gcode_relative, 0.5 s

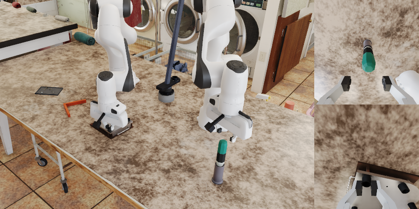R 493 29 59, 0 0 -100, 21 -98 0, 15. L 408 604 242, 0 0 -100, -26 -97 0, 58. Camera 1308 1005 924, -67 -55 -51, -64 77 2

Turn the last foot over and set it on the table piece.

T1 G91 G1 X0.1 Y0.2 Z-1.1 A0.0 B0.0 C0.0 S30.2
